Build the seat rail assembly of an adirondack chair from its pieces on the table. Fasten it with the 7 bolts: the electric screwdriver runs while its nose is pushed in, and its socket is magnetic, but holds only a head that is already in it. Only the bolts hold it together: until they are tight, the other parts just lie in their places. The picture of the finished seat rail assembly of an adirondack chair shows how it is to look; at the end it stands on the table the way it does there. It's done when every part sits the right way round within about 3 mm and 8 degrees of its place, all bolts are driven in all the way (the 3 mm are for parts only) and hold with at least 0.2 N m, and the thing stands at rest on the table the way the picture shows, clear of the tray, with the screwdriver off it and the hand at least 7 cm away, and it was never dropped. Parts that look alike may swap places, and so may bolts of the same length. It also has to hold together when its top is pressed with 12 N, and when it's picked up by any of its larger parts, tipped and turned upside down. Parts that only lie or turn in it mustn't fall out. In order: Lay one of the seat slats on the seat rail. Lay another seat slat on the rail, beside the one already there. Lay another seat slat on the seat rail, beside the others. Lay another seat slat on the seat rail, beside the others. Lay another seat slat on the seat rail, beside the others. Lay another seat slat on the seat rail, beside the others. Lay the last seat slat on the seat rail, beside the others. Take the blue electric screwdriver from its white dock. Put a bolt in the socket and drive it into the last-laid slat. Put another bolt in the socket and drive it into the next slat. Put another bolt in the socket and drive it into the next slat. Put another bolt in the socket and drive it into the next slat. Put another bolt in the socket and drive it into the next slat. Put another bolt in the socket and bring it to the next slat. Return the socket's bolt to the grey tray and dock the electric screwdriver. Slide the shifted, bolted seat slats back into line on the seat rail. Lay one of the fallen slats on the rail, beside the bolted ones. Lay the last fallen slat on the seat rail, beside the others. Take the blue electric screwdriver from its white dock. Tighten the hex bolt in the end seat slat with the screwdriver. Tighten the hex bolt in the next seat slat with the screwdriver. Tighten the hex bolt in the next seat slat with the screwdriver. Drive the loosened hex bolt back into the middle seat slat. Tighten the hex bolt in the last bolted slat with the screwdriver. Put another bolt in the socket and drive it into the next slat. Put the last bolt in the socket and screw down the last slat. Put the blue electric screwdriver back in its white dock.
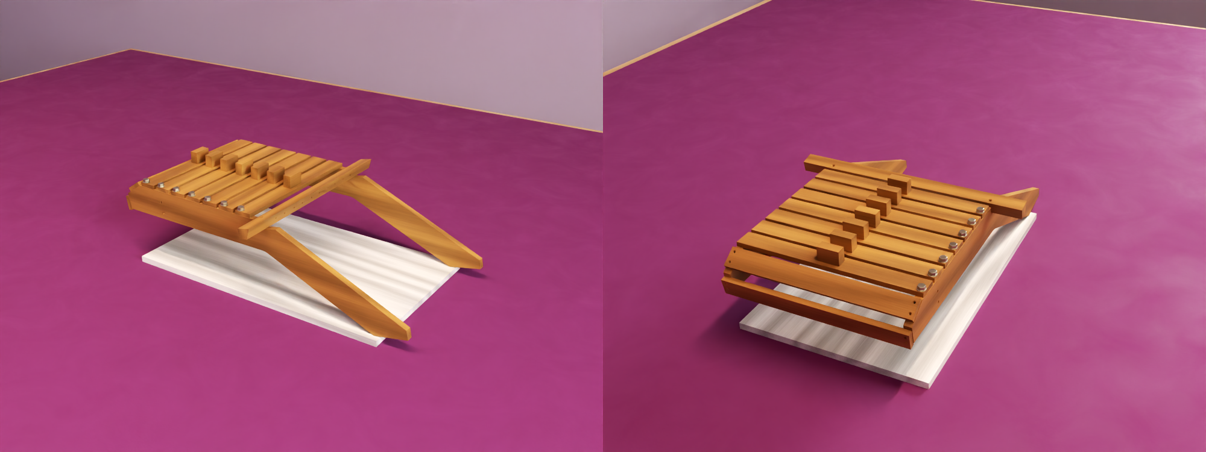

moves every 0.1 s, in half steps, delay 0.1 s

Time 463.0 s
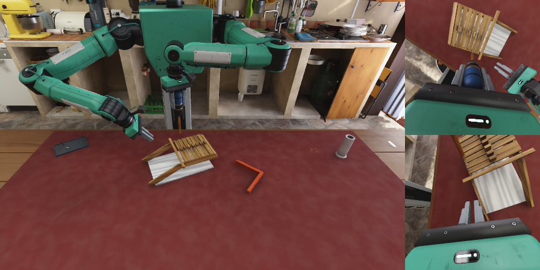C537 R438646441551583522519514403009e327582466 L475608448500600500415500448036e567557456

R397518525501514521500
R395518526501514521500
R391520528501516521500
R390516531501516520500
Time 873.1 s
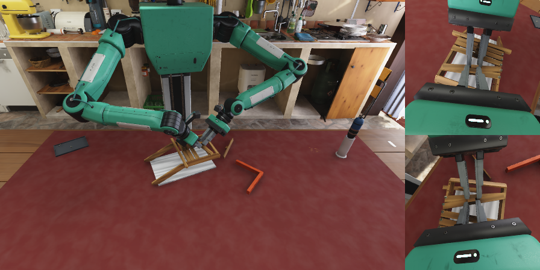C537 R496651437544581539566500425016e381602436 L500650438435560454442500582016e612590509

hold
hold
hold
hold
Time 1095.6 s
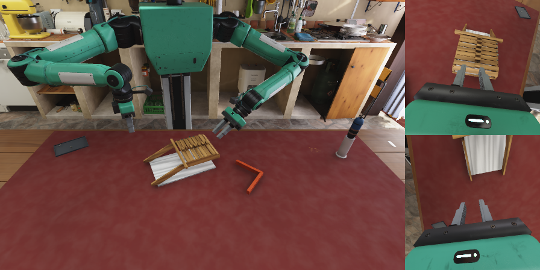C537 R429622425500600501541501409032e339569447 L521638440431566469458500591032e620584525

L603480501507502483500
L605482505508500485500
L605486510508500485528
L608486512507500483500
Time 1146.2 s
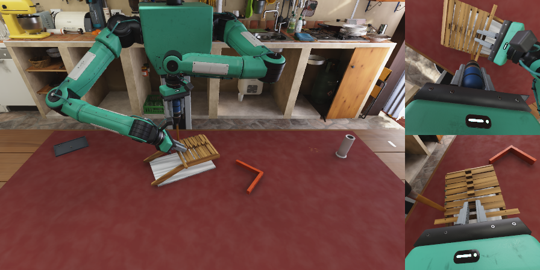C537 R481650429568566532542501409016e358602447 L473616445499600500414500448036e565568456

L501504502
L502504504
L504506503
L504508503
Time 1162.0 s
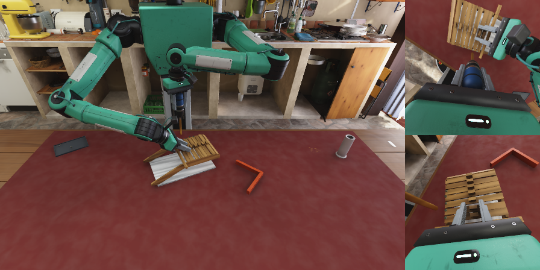C537 R485650431568567531542500409030e361604447 L476611449499600500414499448036e568566457

hold
hold
hold
hold
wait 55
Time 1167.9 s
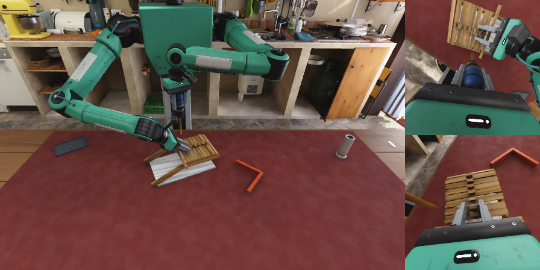C537 R485650431568567531542500409030e361604447 L476611449499600500414499448036e568566457

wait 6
L503500501
L504504498
L505510496
L505512493
L505512493
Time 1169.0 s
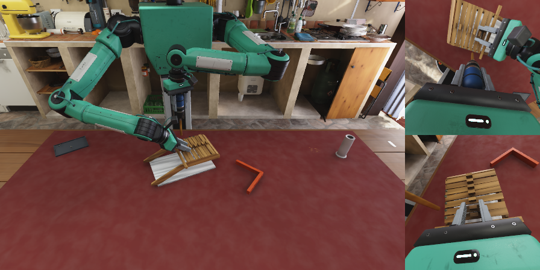C537 R485650431568567531542500409030e361604447 L477613448499600500414500448036e569567458

L505510496
L504506500
L501502502
hold
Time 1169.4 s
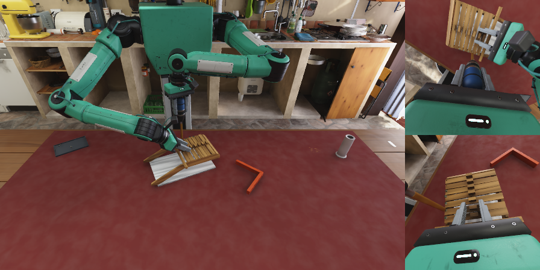C537 R485650431568567531542500409030e361604447 L477615447499600500415499448036e569568458

hold
hold
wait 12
R501504502501500502489
hold
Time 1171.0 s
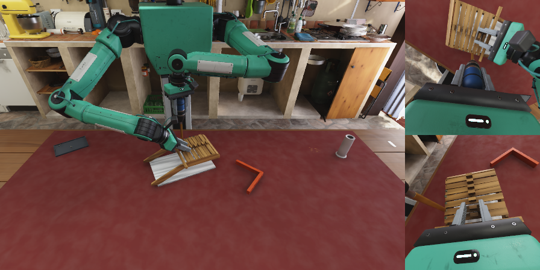C537 R485650431568566532542501409024e361604447 L477615447499600500414499448036e569568458

L504496503
hold
hold
R499506503499500503480
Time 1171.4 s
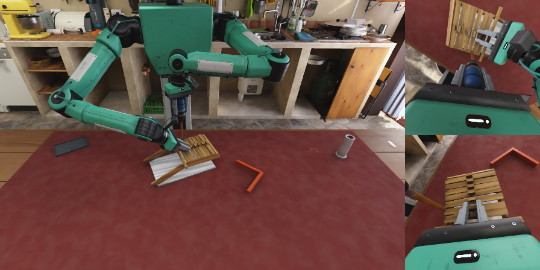C537 R485650431568566532542501409019e361604447 L477615447499600500414499448036e569568458

hold
hold
L499496503
hold
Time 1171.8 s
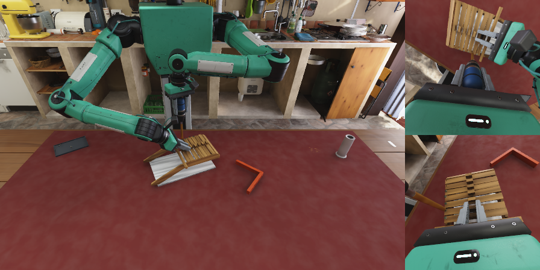C537 R485650431568567532542501409016e361604447 L477615447499600500414499448036e569568458

hold
L501498502
R499508503 L501500502
R499510503 L503504501
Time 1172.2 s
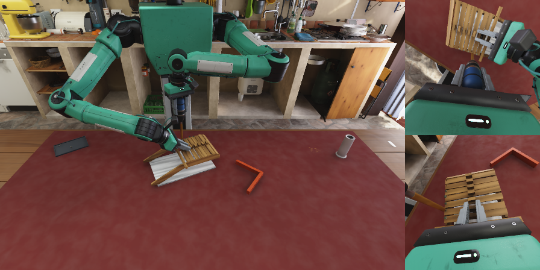C537 R485650431568567532542501409016e361604446 L477615447499600500414499448036e569568458

R500512504 L503504501
R500514504 L503504501
L501504502
L501504502
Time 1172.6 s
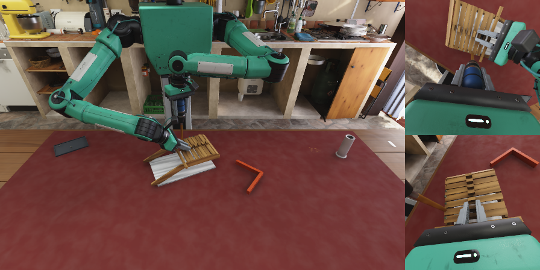C537 R485650431568567532542501409016e361604447 L477617447499600500415499448036e569569458

L501506502
L501508502
L501510502
L503510501
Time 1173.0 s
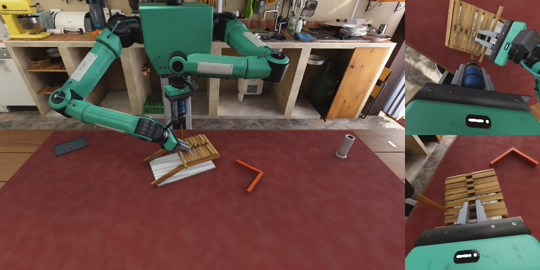C537 R485650431568567531542501409016e361604447 L477618447499600500414499448036e569570459

L503508501
L501508502
L501508502
L503508501
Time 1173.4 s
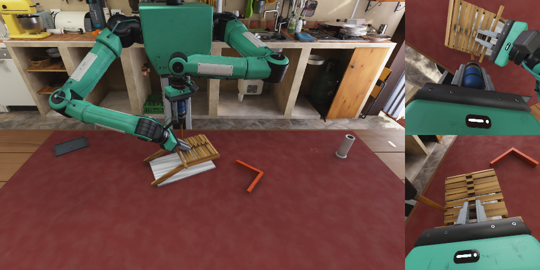C537 R485650431568567531542500409016e361604447 L477618447499600500415499448036e569570459

L504508503
hold
hold
hold
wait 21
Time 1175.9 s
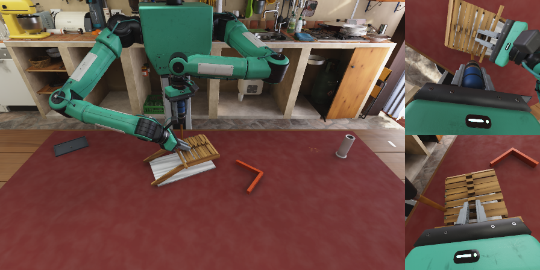C537 R485650431568566531542500409016e361604447 L477618447499600500415499448036e570570459

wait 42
R500514504499500503514
L501504502
L501502502
R499514503501500502500 L502498504
L504494503
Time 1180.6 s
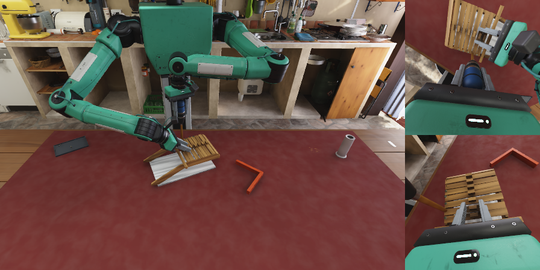C537 R485650431568566531542500409030e361604447 L477618447499600500415499448036e569570459

L504492503
L504486503
R499512503 L502476504
R499512503 L503470505
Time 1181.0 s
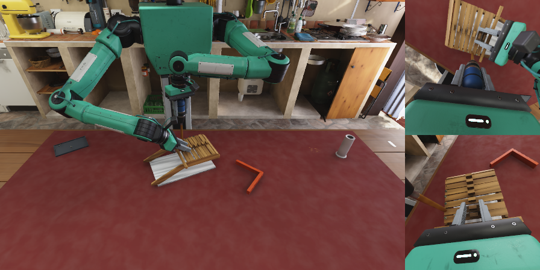C537 R485650431568566532542500409030e361604447 L478616448499600500415499448036e570568458

L506466508
R499508503 L511466510
R499502503 L513476514
R499492503 L510488517
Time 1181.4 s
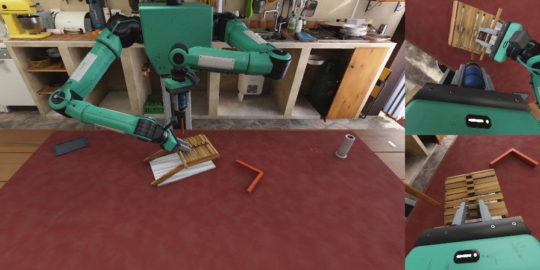C537 R485650431568566532542500409030e361604447 L479610449499600500415499448036e571565459

R498478501 L510498515
R498466501 L506502513
R504462503e502480486 L503504510
R512468506
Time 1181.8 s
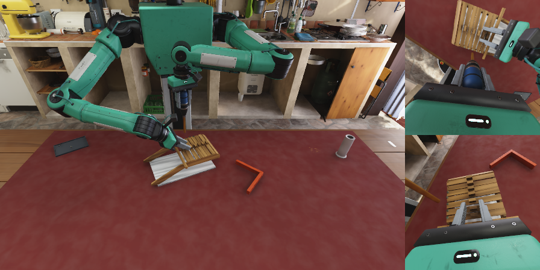C537 R484646431567567531542501409030e360601445 L480610451499600500414499448036e572566459

R518482509 L501502502
R519504513
R521520512 L503500501
R517528512
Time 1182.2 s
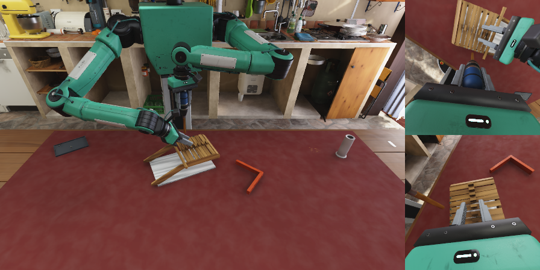C537 R488644433567567531542501409030e363601444 L480610451499600500414499448036e572566459

R511530508 L501500502
R502526504
R499520503
R499512503
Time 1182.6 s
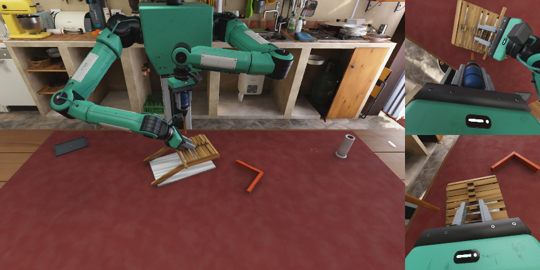C537 R489650434567567532542501409030e364604445 L480611451499600500414499448036e572566459

R501506502
R501508502
hold
hold
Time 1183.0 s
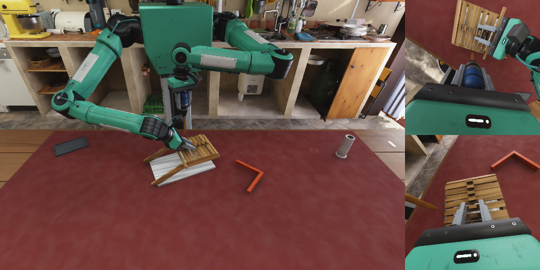C537 R490650433568566531542500409030e364604445 L480611451499600500414499448036e572566459

L501496502
hold
hold
hold
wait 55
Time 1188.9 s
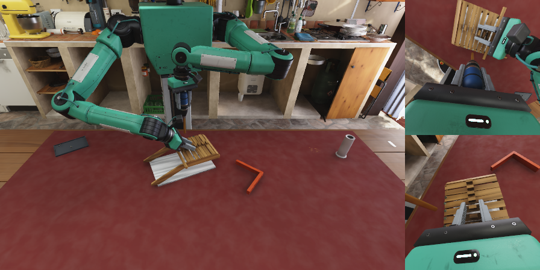C537 R490650433568566531542500409030e364604445 L480611451499600500414499448036e572566459

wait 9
L503500501
L504504498
L505510493
L506514490
L505514493
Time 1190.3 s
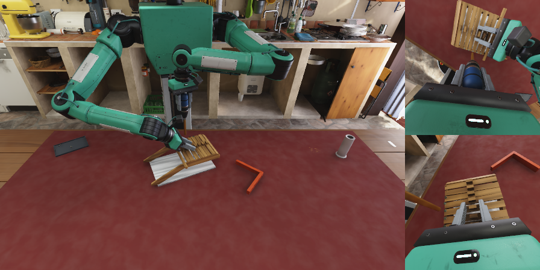C537 R490650433568566531542500409030e364604445 L481613450499600500414500448036e573567460

L503508496
L500504500
L501502502
hold
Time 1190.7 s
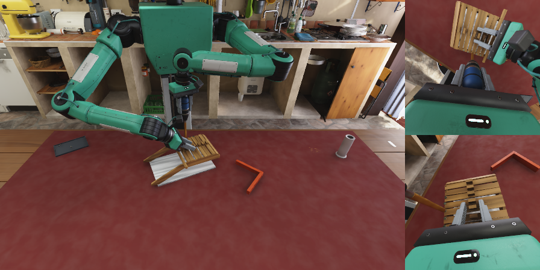C537 R490650433568566531542500409030e364604445 L481615449499600500414499448036e573568460

hold
hold
hold
hold
L501498502
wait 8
R499506503
R499506503499500503489
hold
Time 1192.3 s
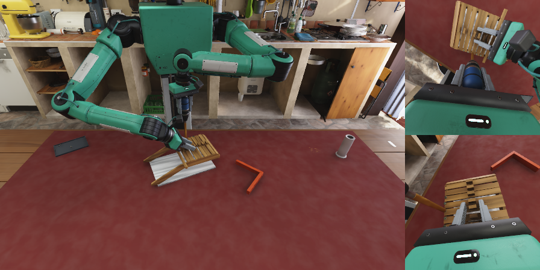C537 R490650433568566531542500409020e364604445 L481615449499600500414499448036e573568460

hold
hold
R499506503501500502480
hold
hold
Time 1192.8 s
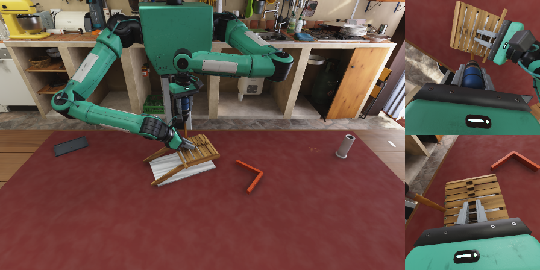C537 R490650433568566531542500409016e364604445 L481615449499600500414499448036e573568460

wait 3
L502498504
R499508503
R499510503 L500500504
L499502503
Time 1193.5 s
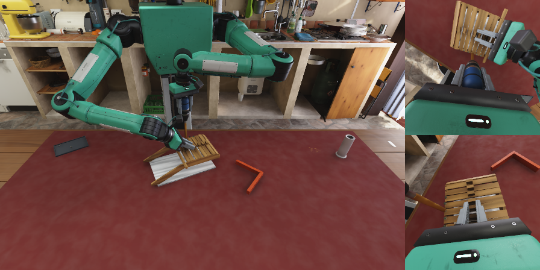C537 R490650433568566531542500409016e364604445 L482616449499600500414499448036e574569460

R498512505 L501504502
R498514505 L501504502
L501504502
L501502502
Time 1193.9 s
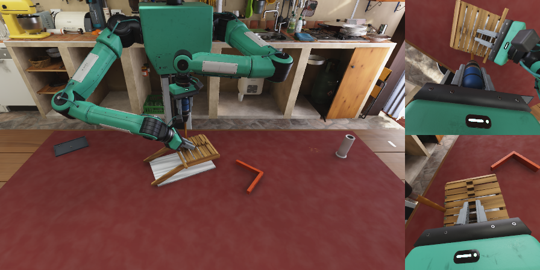C537 R489650433568566531542500409016e364604445 L481617449499600500414499448036e573569461

L501502502
L501504502
L501508502
L501508502
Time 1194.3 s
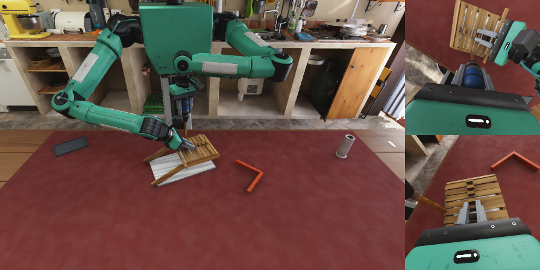C537 R489650433568566531542500409016e364604445 L481617449499600500414499448036e574570461

L501508502
L501508502
L501510502
L500510504
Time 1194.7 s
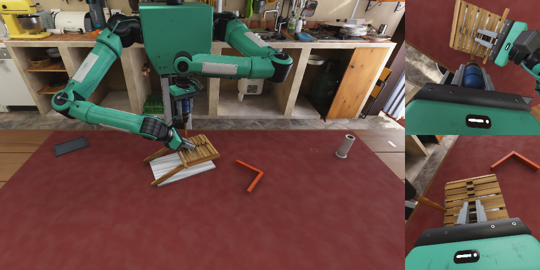C537 R489650433568566531541500409016e364604445 L481618449499600500415499448036e574570461

hold
L499510503
hold
hold
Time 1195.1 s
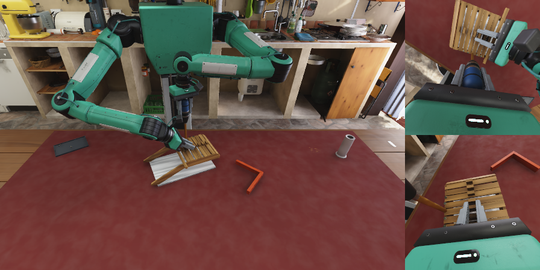C537 R489650433568566531541500409016e364604445 L481618450500600500415499448036e573570461

hold
hold
hold
hold
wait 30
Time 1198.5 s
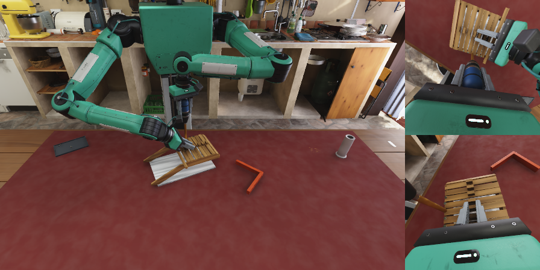C537 R489650433568566531542500409016e364604445 L481618450500600500414500448036e573570461

hold
hold
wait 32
R500514504500500504515 L501508502
R500514504500500504513
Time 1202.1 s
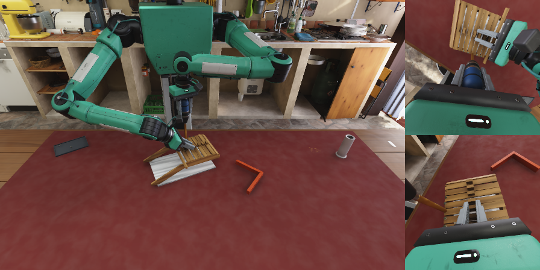C537 R489650433568566531542500409020e364604445 L481618450500600500414500448036e573570461

L500504500
L501500502
L501494502
R497512504 L501490502
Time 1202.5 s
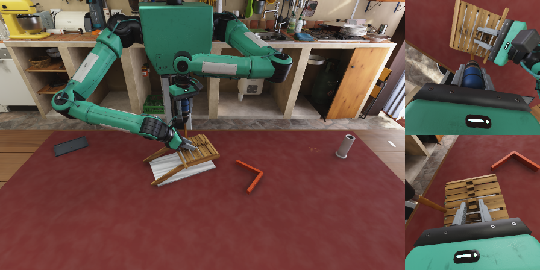C537 R490650433568566531542500409029e364604445 L481617449499600500414500448036e573570461

L501486502e501488497
L501476502
R498510505 L502468504
L505466506
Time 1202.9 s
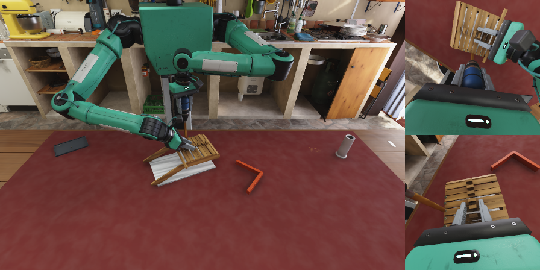C537 R489650433568566531541500409029e364605445 L481613450499600500414499448036e574567460

R500506504 L509468509
R500502504 L511474514
R499494503 L514484515
R496482502 L512496516
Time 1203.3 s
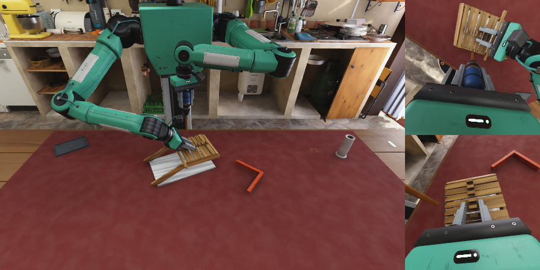C537 R489650434567567531542501409029e364604445 L484609452499600500415499448036e576564461

R496468502 L509504514
R501462502 L504504509
R509464505 L502502504
R517480507 L501502502
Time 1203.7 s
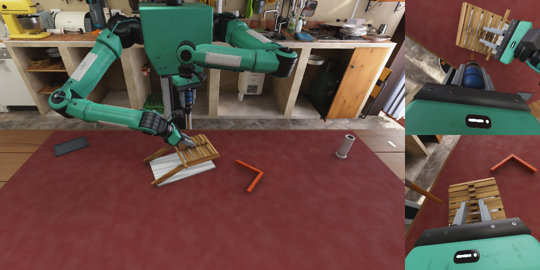C537 R489643434567567531541501409029e364602443 L485610453499600500414499448036e577565461

R520496508 L502502504
R519516511 L502502504
R514528511
R507532510
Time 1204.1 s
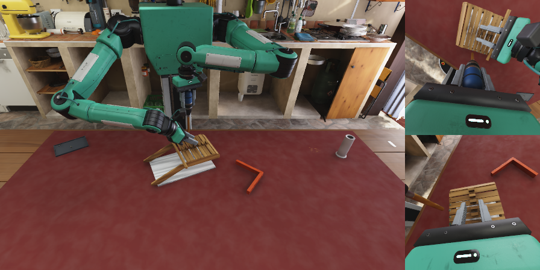C537 R493646435567567531542501409029e367604443 L485611453499600500414499448036e577565461

R501526506 L501498502
R500520504
R501514502
R501508502
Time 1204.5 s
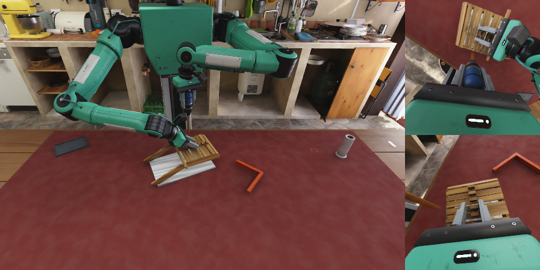C537 R493650436567567531542501409029e367606444 L485611453499600500414499448036e577566461

hold
R501502502500500500500
hold
hold
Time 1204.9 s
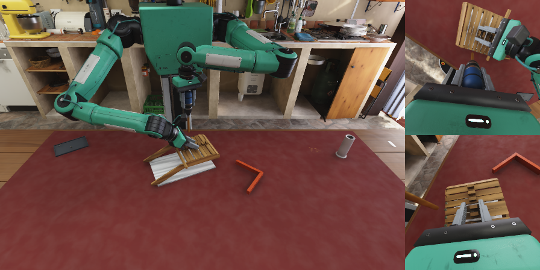C537 R493650435568567531542501409029e367606444 L485611453499600500414499448036e577566462

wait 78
L503500501
L504504498
L504508494
L505510493
